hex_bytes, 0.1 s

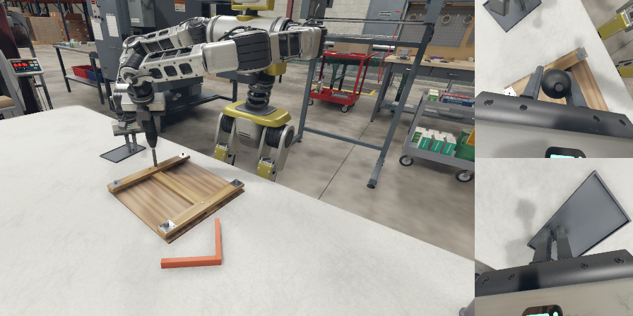R -405 466 889, 0 100 0, -90 0 -43, 11. L -263 303 730, -7 90 43, 99 0 17, 36. Base. Camera 481, 2 48 88, 100 -4 0

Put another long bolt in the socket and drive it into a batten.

800800800800800800E767F8801801800800800C3F800800800
